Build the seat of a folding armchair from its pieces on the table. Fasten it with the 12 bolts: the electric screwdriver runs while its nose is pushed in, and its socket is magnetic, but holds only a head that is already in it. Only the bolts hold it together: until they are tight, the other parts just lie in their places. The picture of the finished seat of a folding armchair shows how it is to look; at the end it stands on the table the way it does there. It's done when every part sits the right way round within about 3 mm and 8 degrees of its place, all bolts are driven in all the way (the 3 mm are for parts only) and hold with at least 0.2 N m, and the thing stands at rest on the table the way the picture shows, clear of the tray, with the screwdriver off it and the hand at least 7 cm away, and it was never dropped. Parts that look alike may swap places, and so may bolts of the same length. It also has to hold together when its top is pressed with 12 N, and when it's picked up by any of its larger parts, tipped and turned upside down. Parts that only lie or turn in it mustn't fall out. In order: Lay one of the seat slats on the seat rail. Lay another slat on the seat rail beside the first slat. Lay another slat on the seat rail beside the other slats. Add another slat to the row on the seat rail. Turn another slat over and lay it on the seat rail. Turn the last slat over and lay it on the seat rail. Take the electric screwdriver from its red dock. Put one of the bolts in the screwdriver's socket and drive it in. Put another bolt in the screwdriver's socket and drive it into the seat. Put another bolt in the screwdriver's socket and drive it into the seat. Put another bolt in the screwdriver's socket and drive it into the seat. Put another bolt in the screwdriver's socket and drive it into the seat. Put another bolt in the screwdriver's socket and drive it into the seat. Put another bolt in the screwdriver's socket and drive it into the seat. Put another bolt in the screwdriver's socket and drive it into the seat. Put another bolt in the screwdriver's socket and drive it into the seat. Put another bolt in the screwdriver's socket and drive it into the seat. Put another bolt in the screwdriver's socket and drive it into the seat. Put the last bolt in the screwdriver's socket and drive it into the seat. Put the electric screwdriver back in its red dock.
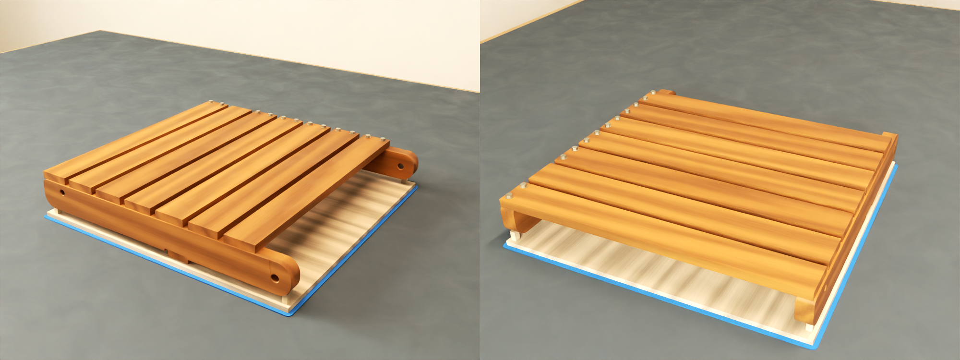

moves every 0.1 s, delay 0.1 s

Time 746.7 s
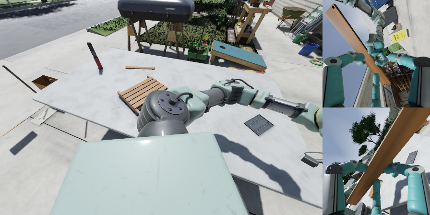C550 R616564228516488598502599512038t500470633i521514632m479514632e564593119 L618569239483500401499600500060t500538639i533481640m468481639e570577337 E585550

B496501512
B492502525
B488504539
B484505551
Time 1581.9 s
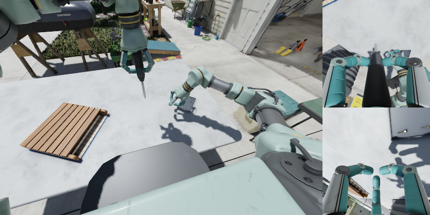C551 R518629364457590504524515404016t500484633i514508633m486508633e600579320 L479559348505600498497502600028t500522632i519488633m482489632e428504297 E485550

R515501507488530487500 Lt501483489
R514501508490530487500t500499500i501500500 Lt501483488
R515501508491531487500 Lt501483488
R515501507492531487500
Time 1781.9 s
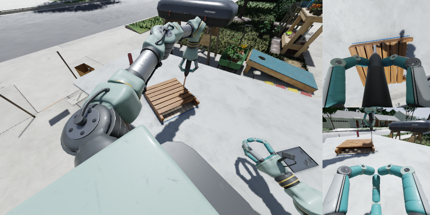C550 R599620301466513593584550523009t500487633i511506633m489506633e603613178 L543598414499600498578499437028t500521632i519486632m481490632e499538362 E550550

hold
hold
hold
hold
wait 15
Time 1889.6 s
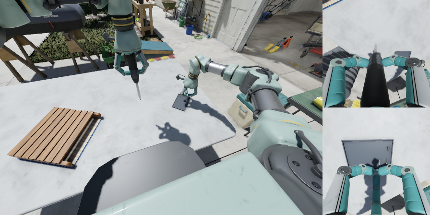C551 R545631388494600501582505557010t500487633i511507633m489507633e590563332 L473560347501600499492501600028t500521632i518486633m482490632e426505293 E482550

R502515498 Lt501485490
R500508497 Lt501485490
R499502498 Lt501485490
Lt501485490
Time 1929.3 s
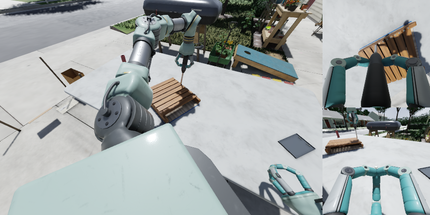C550 R613620274490514599586550502000t500493633i507504633m494504632e588612152 L537594419501600500560500420028t500522632i518487633m482490632e485534371 E564550

L498508499t500499500i499500500m501500500
L499509499i500503499m501500500
L499510499t500497499i497506498m504501499
L498511499t500495498i494507496m507503497
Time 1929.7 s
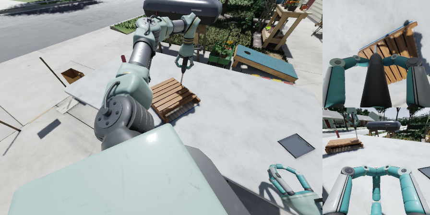C550 R613620274490514599586550502000t500493633i507504633m494504632e588612153 L538596420501600500560500420030t500523632i519486632m481490632e486535371 E564550

L498513499i494505497m506503497
L498514500t500499500i498502500m502501500
L497516501t500501501i500500501m500500501
L497516501
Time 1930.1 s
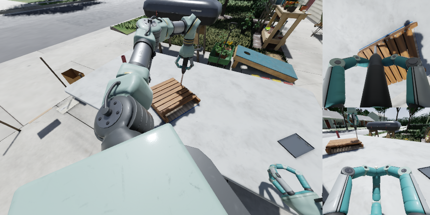C550 R613620275490513599586550502000t500493633i507504633m494504632e588612154 L538596420501600501560500420029t500522632i519486632m481490631e486535372 E564550

L496517501t500498499i498505499m503501499
L496517501t500490495i489510493m512507493
L496518502t500484490i481514485m520511485
Lt500483489i479515483m522512483
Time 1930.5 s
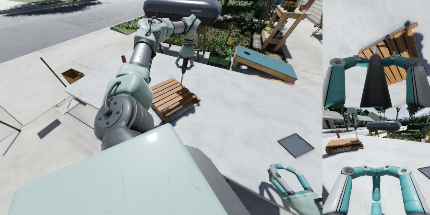C550 R614620275490513599586550502000t500493633i507504633m494504632e588612154 L538597420501600501560500420028t500521632i519486632m481490632e486535373 E564550

L496518502
hold
L496519501
hold
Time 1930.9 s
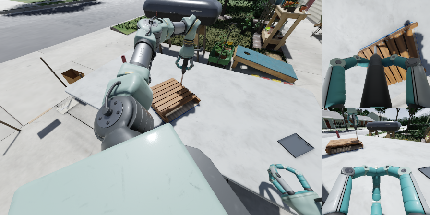C550 R614620275490513599586550502000t500493633i507504633m494504632e588612155 L538597421501600501561500420028t500521632i519486632m481489631e487536373 E564550

hold
hold
hold
hold
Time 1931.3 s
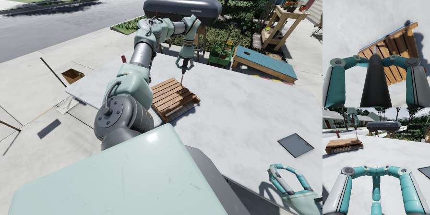C550 R614620275490513599586550502000t500493633i507504633m494504632e588612155 L539597420501600501560501420028t500521632i519486632m481489631e487536373 E564550

hold
L495519502
hold
hold
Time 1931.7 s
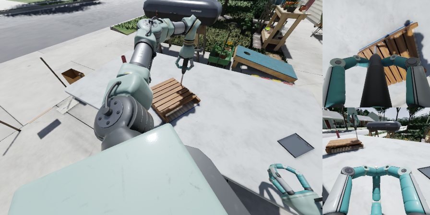C550 R614620275490513599586550502000t500493633i507504633m494504632e588612155 L539597420501600501560500420028t500521632i519486632m481489631e487536373 E564550

hold
hold
hold
L496519502
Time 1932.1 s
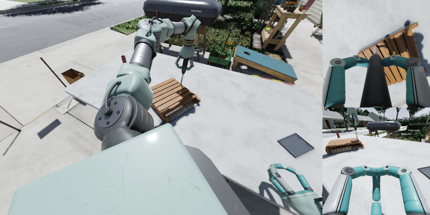C550 R614620275490513599586550502000t500493633i507504633m494504632e588612155 L538597420501600501560500420028t500521632i519486632m481489631e487536373 E564550

hold
hold
hold
hold
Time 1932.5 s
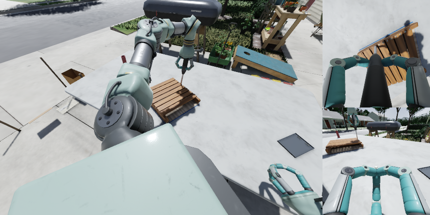C550 R614620275490513599586550502000t500493633i507504633m494504632e588612155 L539597421501600501561500420028t500521632i519486632m481489631e487536373 E564550

hold
L495519501
hold
hold
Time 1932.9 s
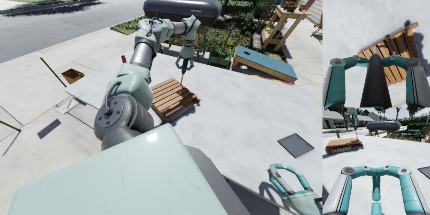C550 R614620275490513599586550502000t500493633i507504633m494504632e588612155 L539597420501600501560500420028t500521632i519486632m481489631e487536373 E564550

hold
hold
hold
L496519502
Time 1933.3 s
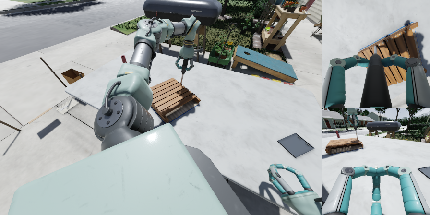C550 R614620275490513599586550502000t500493633i507504633m494504632e588612155 L538598420501600501560500420028t500521632i519486632m481489631e487536373 E564550

hold
hold
hold
hold
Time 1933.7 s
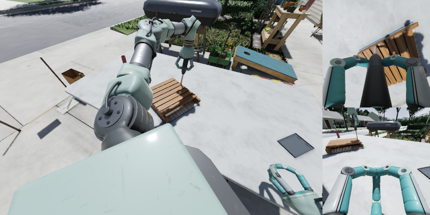C550 R614620275490513599586550502000t500493633i507504633m494504632e588612155 L539598421501600501560500420028t500521632i519486632m481489631e487536373 E564550

hold
hold
L495519501
hold
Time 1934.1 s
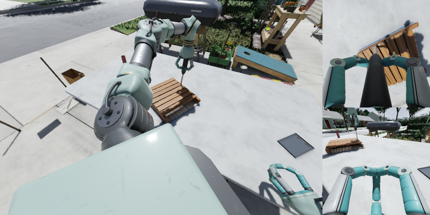C550 R614620275490513599586550502000t500493633i507504633m494504632e588612155 L539598421501600501561500421028t500521632i519486632m481490631e487536373 E564550

hold
hold
hold
hold
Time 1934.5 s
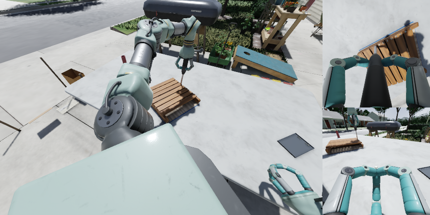C550 R614620275490513599586550502000t500493633i507504633m494504632e588612155 L539598421501600501560500420028t500521632i519486632m481490631e487536373 E564550

hold
hold
Le494526504
Re500500500
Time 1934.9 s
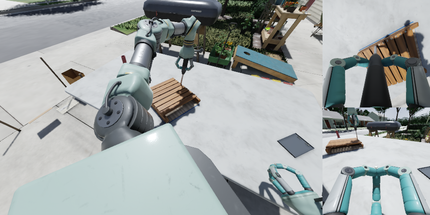C550 R614620275490513599586550502000t500493633i507504633m494504632e588612155 L539598421501600501560501420028t500521632i519486632m481490631e487536373 E564550

L495519502499500500500
hold
hold
hold
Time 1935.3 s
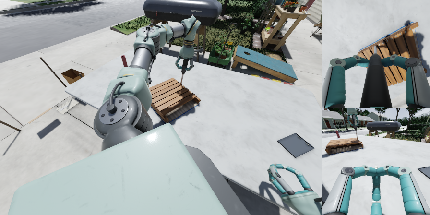C550 R614620275490513599586550502000t500493633i507504633m494504632e588612155 L538598420501600502560501420028t500521632i519486632m481489631e486542374 E564550

hold
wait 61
R499498502 L496518502t500486490i481515485m521512485
R500493502 L496509502t500489493i485512489m516509489
R502487503 L497500503t500493496i490509494m511506494
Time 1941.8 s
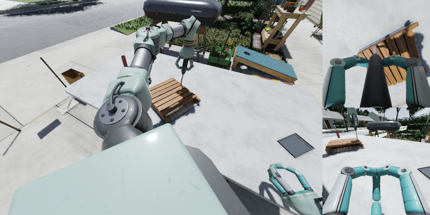C550 R614620275490513599586550502000t500493633i507504633m494504632e588612155 L538598421501600502560500420028t500521632i519486632m481489631e486542374 E564550

R511487507 L497494502t500497498i496503498m504502498
R521491510 L498489500t500500499i500499500m500499500
R530500513 L498489499t500499500
R535507514 L498491498t500496498i497505497m504502498
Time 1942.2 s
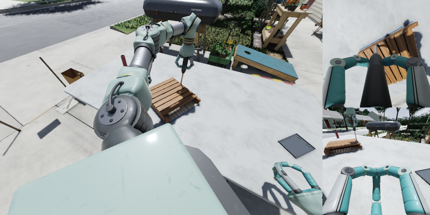C550 R616616275490514599586550502000t500493633i507504633m494504632e591610155 L538596420501600500560500420029t500522633i519486633m481490632e485540372 E564550

R530510512 Lt500489494i487511491m513508491
R522508509 L499495497t500484490i479515484m521512484
R511503504 L500493498t500482488i477515481m522513482
R504500500 L499490497
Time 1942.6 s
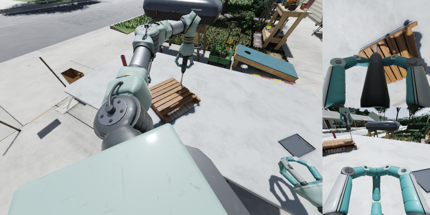C550 R628619280489514599586550502000t500493633i507504633m494504632e594611165 L537595419501600500560500420028t500522633i519487633m482490632e484539371 E564550

L498484497
L497478497m522512483
L498474498
L500473498i477514482m521512483
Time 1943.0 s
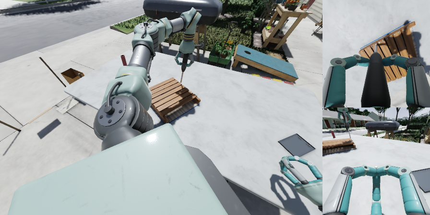C550 R630619281490514599586550502000t500493633i507504633m494504632e594610166 L537590419501600500560500420028t500522633i519487632m482490632e484537371 E564550

L503482492499500500500
L508490484
L519495473497500500500i478514482
L528493464495500499500e514494498
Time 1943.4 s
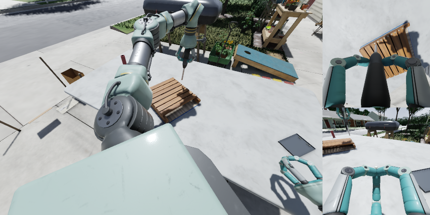C550 R630620281490514599586550502000t500493633i507504633m494504632e594610166 L538584417501600500560499420028t500522633i519487632m482490632e485534371 E564550

L534493457494500499500
L535493454494500499500m521512484
L534493452494500499500
L533493451494500499500
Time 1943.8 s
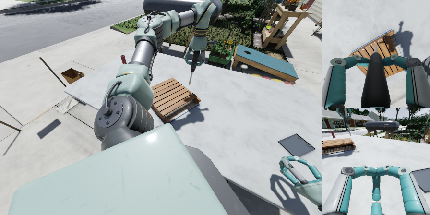C550 R630620281490514599586550502000t500493633i507504633m494504632e594611166 L550583403502600493560493420028t500522633i519487632m482490632e489533370 E564550

L533493450494500499500
L534494451494500499500i478513483m520512484
L535494452493500499500
L535493452493500499500
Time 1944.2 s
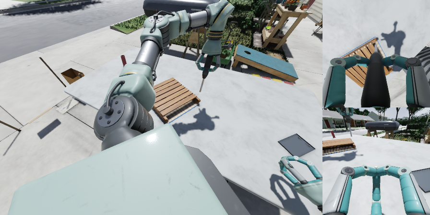C550 R630620281490514599586550502000t500493633i507504633m494504632e594611166 L563581384503599485560486421028t500522633i519487632m482490632e496532369 E564550

L535493451494500499500
L535493450494500499500
L535493449494500499500
L536492449493500499500t500483488
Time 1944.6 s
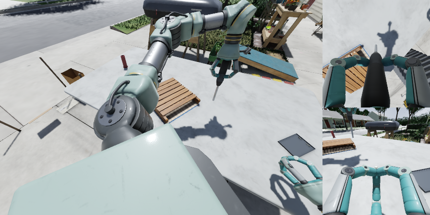C550 R630620281490514599586550502000t500493633i507504633m494504632e594611166 L575580369503597478560480422028t500522633i519487632m482490632e506533366 E564550

L536492449494500499500
L536493449494500499500
L535493450494500499500
L535492451493500499500
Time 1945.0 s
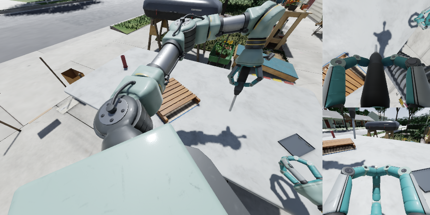C550 R630620281490514599586550502000t500493633i507504633m494504632e594611166 L591577347504595469560473424028t500522633i519486632m482490632e519533361 E564550

L534493452494500499500
L534493453494500498500
L534493453494500498500
L534492452493500499500
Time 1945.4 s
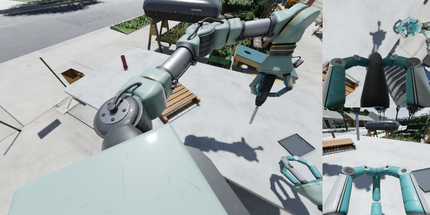C550 R629620281490514599586550502000t500493633i507504633m494504632e593611166 L605576329505592461559466427028t500521633i519486632m482490632e533534353 E564550

L534492451494500499500
L532493452494500499500
L527498458495500499500
L520502466496500499500
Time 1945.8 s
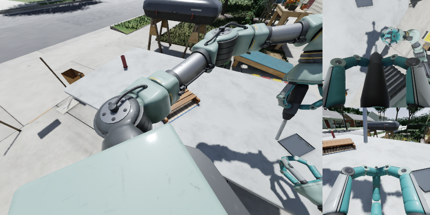C550 R629620281490514599586550502000t500493633i507504633m494504632e593611166 L619573311506588454559460430028t500521633i519486632m482490632e546535342 E564550

L511505479
L504505490
L499503498
hold
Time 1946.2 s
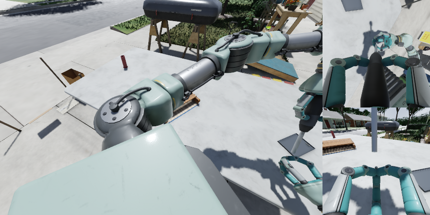C550 R629620282490514599586550502000t500493633i507504633m494504632e593611166 L625575301506587451559457431028t500521633i519486632m482490632e552537335 E564550

hold
hold
Lm520511484
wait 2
Lt500483489
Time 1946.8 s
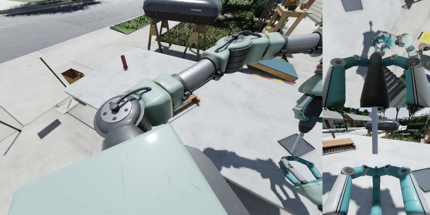C550 R629620281490514599586550502000t500493633i507504633m494504632e593611166 L625576301506587451558457431028t500521633i519486632m482490632e552537335 E564550

hold
hold
hold
hold
Li479513484
Lm520511485
Lt500484489
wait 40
Lm520510485
hold
L498498500
L498502501
L498508502
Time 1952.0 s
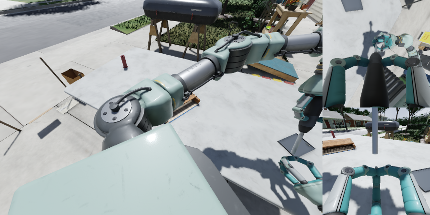C550 R629620281490514599586550502000t500493633i507504633m494504632e593611166 L625576301506587451558457431028t500521633i519486633m482490632e552537335 E564550

L498511501
L498509499
L497507497
L497506497
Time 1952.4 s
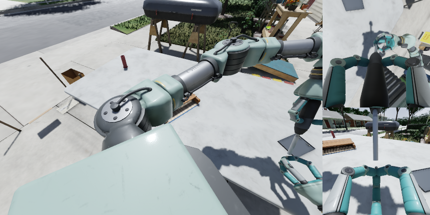C550 R629620281490514599586550502000t500493633i507504633m494504632e593611166 L625580301506587451558457431028t500521633i519486633m482490632e552540336 E564550

L497505498
R499498500 L498503499501500500500
L498501498
L499500497502500500500
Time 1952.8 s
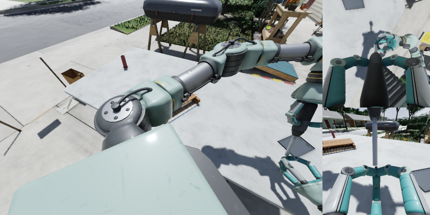C550 R629620281490514599586550502000t500493633i507504633m494504632e593611166 L625583301506587451559457431028t500521633i519486633m482490632e552542336 E564550

hold
L498497497
L498497497501500501500
L498497496502500500500
